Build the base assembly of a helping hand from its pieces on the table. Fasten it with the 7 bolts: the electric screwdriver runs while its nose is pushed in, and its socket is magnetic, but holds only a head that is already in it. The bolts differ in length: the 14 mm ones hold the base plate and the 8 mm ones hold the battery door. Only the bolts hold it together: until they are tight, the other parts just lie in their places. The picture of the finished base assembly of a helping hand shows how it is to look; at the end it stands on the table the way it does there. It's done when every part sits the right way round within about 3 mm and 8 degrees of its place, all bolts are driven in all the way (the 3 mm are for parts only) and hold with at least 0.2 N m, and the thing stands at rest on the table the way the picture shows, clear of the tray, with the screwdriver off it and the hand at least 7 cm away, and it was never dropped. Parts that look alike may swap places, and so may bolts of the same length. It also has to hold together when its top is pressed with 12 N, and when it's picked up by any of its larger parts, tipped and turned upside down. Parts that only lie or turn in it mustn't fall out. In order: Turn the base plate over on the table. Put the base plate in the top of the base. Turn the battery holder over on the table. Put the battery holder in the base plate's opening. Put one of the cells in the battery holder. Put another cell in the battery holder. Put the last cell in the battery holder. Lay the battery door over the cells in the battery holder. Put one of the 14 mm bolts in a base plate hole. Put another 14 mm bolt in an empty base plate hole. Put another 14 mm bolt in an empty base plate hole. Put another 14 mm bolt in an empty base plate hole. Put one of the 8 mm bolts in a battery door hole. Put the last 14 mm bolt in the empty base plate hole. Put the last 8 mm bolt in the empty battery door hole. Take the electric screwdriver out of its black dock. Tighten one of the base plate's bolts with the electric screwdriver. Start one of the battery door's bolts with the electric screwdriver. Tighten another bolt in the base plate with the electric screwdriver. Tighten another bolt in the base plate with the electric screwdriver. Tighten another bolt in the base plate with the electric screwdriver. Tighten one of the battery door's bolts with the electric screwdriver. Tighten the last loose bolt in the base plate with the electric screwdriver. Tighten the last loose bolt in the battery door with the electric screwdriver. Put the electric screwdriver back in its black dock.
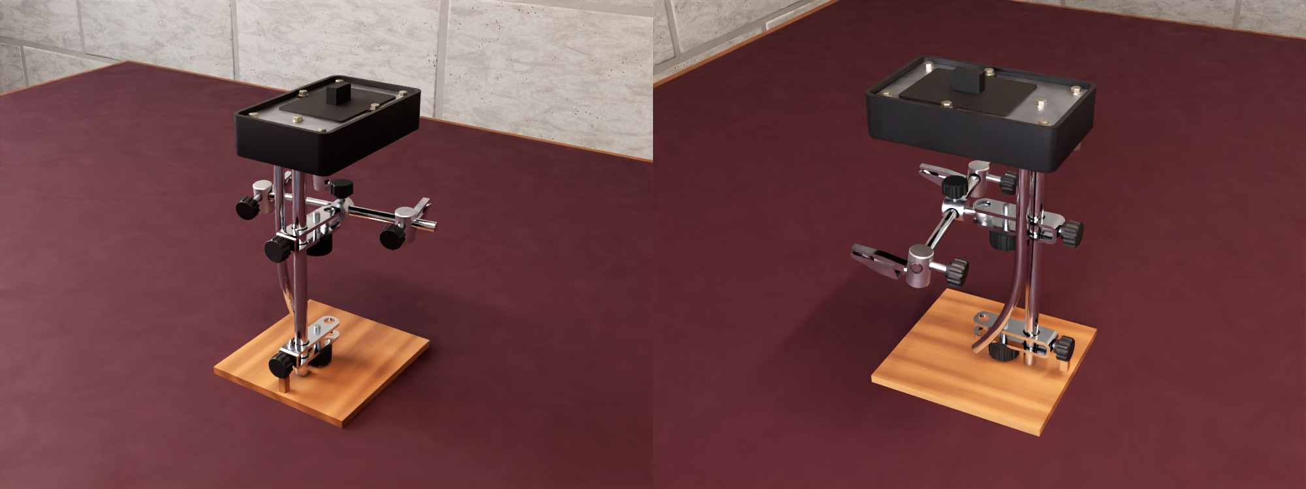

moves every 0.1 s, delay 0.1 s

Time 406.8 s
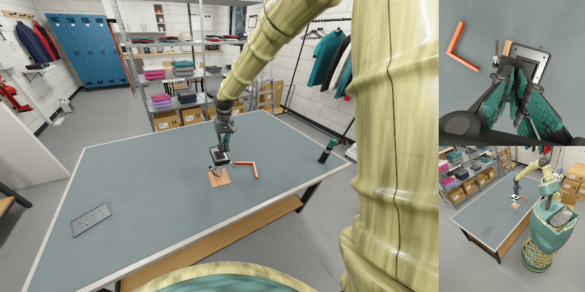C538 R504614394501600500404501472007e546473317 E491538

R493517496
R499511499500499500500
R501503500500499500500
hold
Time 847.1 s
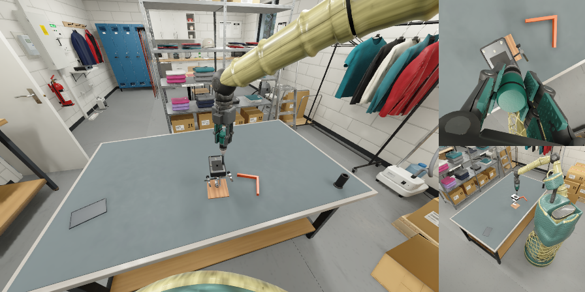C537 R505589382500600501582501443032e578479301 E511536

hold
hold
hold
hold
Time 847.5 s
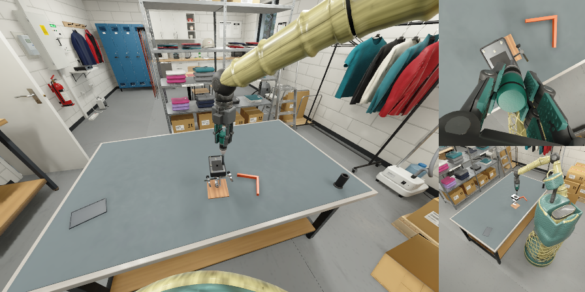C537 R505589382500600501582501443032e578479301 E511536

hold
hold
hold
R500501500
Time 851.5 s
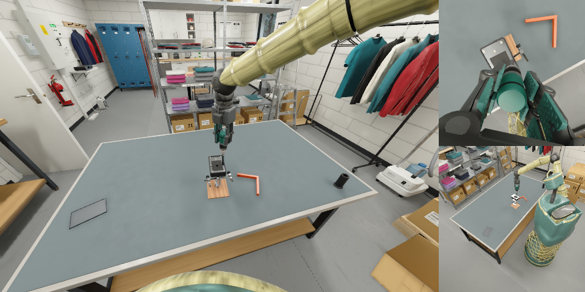C537 R505588382500600501582501443032e576478300 E511536

hold
hold
hold
hold
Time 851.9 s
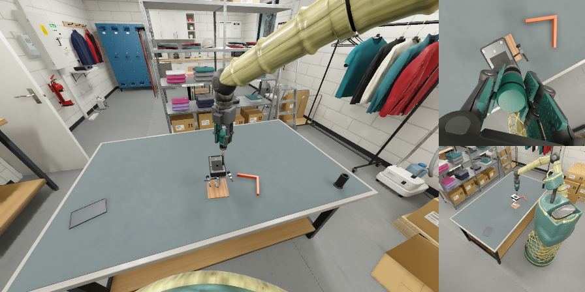C537 R505588382500600501582501443032e576478300 E511536

hold
hold
hold
hold
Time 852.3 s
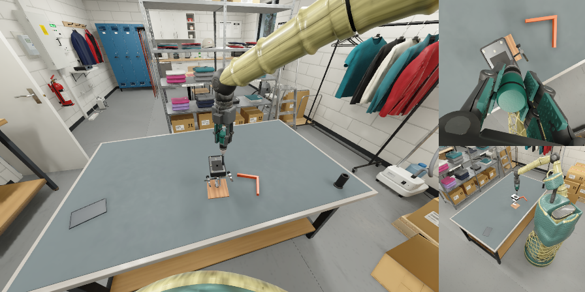C537 R505588382500600501582501443032e576478300 E511536

hold
R500498500
R500493500
R499489501
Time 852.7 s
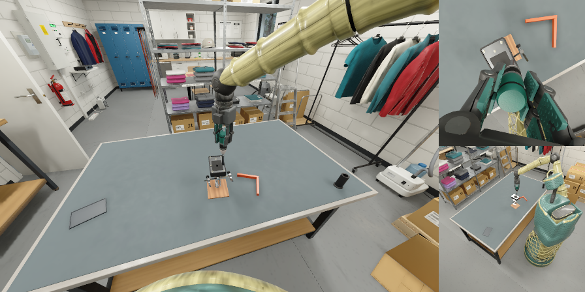C537 R505588382500600501582501443032e577477300 E511536

R498488506
R496492514
R494497523
R493500527
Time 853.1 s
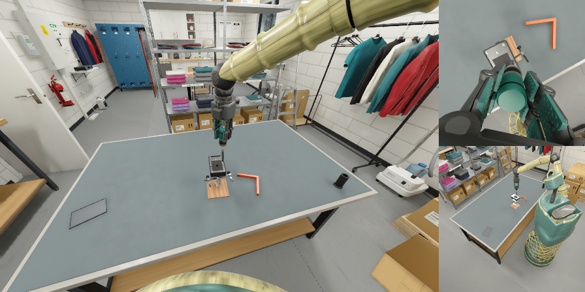C537 R504584385500600501582501443032e576478301 E511536

R494500523
R496499515
R498498507
hold
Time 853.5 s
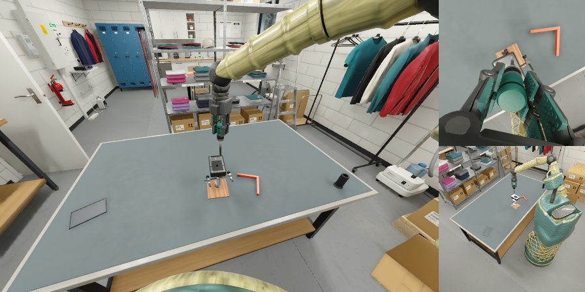C537 R502584394500600500582500443032e572482307 E511536

hold
R500499499
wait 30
R500500500
R501503502
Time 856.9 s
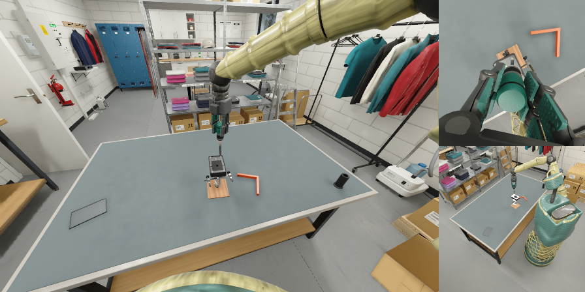C537 R502584395500600501582501443032e572483307 E511536

R502507503
R501507503
R500506501
hold
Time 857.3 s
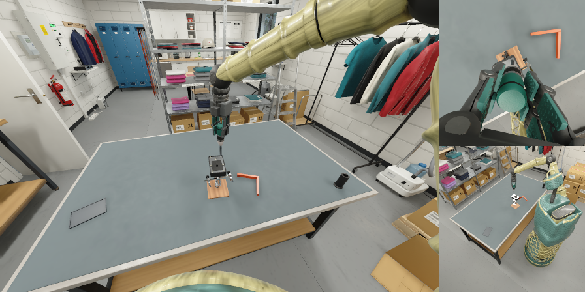C537 R502587396500600501582501443032e572484308 E511536

hold
hold
R500502500
R500502500
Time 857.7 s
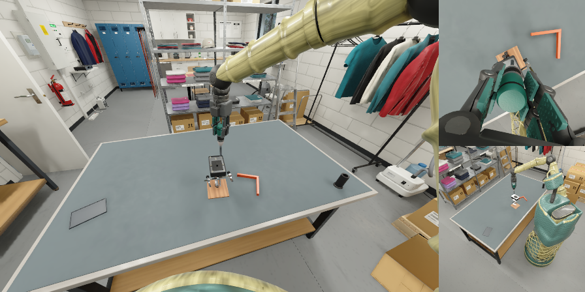C537 R502587396500600501582501443032e572484308 E511536

hold
R501502500
hold
hold
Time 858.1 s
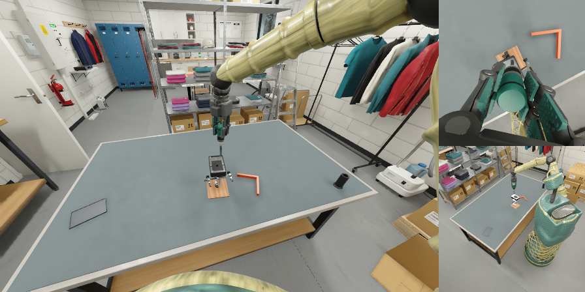C537 R503587396499600501582501443032e572484309 E511536

R500503500
R500504500
R500504500
R500504500
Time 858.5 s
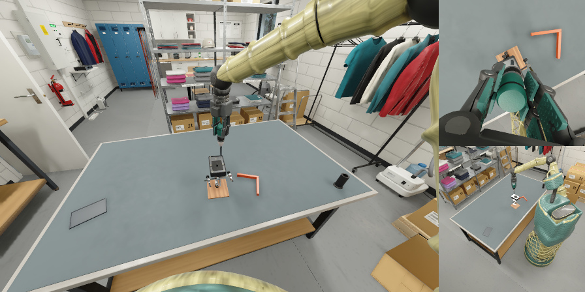C537 R503588396500600501582501443032e572484309 E511536

R500504500
hold
R500503500
hold
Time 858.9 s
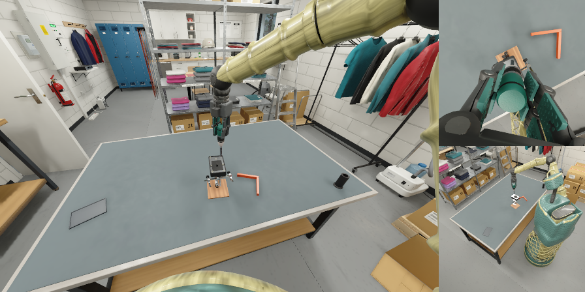C537 R503588396500600501582501443032e572484309 E511536

hold
Re493498499
hold
hold
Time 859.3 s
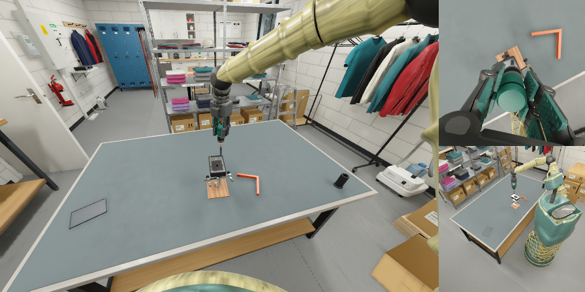C537 R503588396500600501582501443032e571484309 E511536

hold
hold
hold
hold
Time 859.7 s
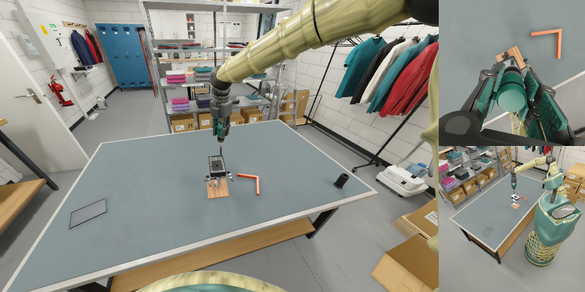C537 R503588396500600501582501443032e570483308 E511536

hold
hold
hold
R500503500
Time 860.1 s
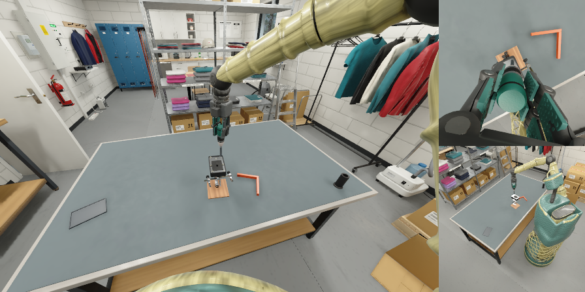C537 R503588396500600501582501443032e570483308 E511536

R500504500
hold
R500504500
R500505500
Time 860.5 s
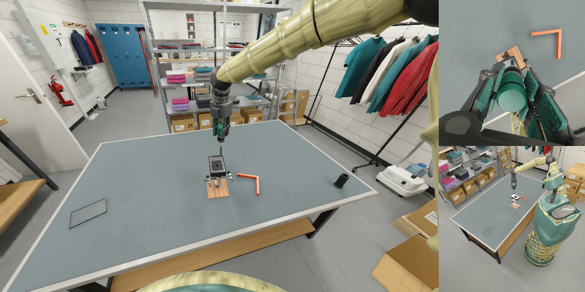C537 R503588397500600501582501443032e570483308 E511536

hold
hold
hold
hold
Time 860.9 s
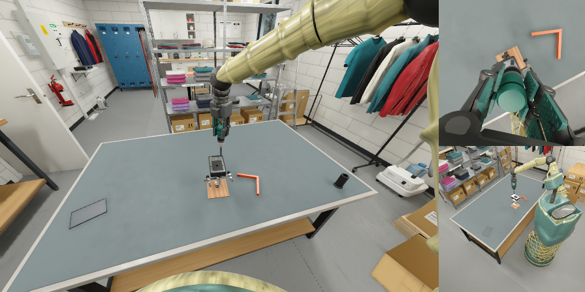C537 R503589397500600501582501443032e570484309 E511536

R500505500
hold
hold
hold
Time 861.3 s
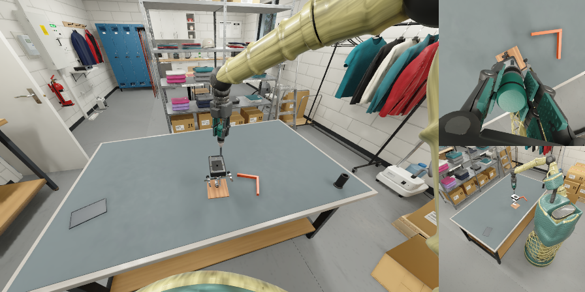C537 R503589397500600501582501443032e570484309 E511536

hold
R500505500
hold
hold
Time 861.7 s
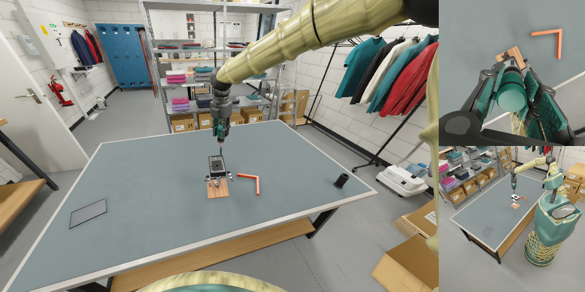C537 R503589397500600501582501443032e570484309 E511536

hold
hold
R500505500
hold
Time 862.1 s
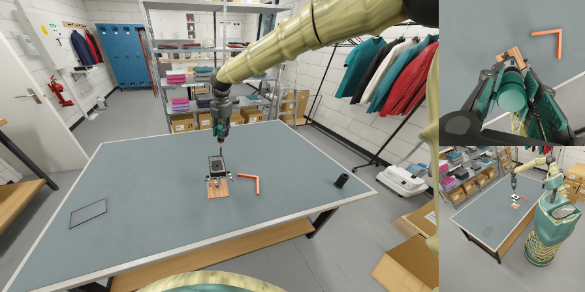C537 R503589397500600501582501443032e570484309 E511536

hold
hold
hold
R500505500
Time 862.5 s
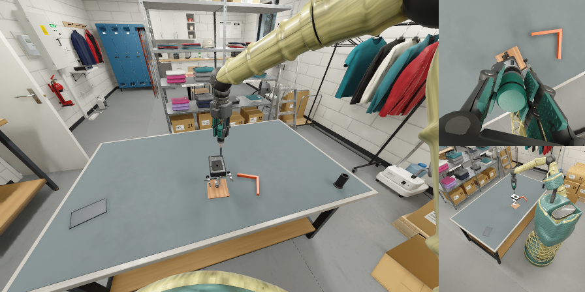C537 R503589397500600501582501443032e570484309 E511536

hold
hold
hold
hold
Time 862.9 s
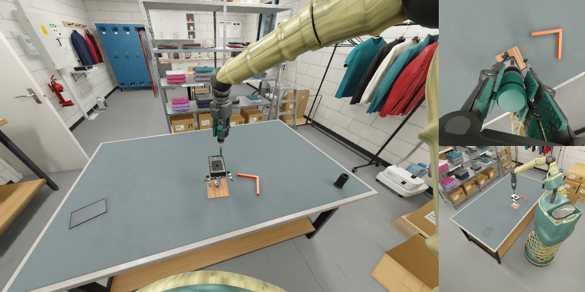C537 R503589397500600501582501443032e570484309 E511536

R500505500
hold
hold
hold
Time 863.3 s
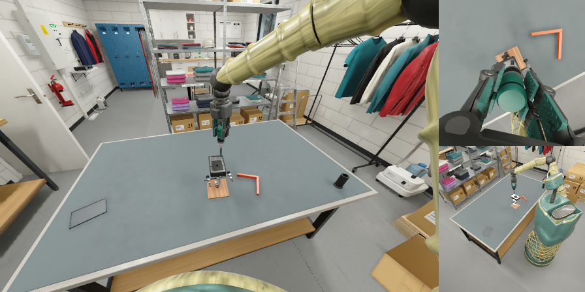C537 R503590397500600501582501443032e570484309 E511536

hold
R500505500
hold
hold
